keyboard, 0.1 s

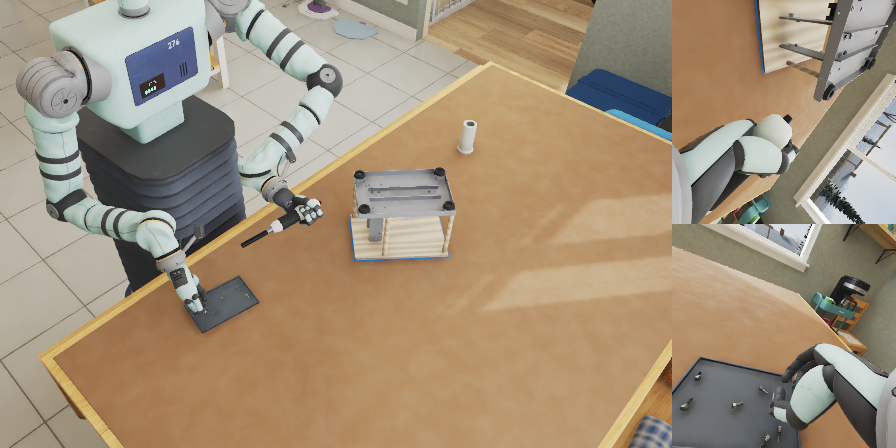R -284 1100 803, 37 93 5, 22 -4 -98, 2, tips 15 28 90, 15 51 91, 5 36 62. L -37 942 935, 57 -43 -70, -37 -90 24, 0, tips 31 -54 86, 16 -29 63, 5 -27 61. Base. Camera 1892, 1 72 69, 100 -1 0

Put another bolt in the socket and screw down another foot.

R> d4 f7 w1 e1
